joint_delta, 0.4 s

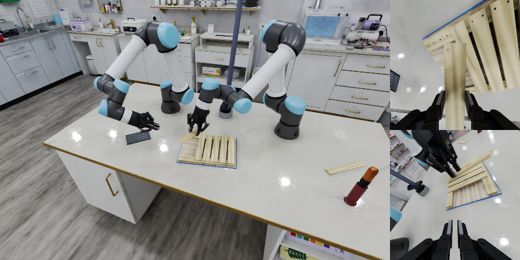R joints -16 16 105 73 61 62, 477 -280 151, -50 65 -58, 84 18 -51, 9. L joints 41 15 115 149 88 30, 414 -69 134, 24 -24 -94, 21 96 -20, 36. Camera 1223 292 805, -73 -32 -60, -39 92 -3

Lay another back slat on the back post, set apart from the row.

R474368670807651807501 L540606348238547741496
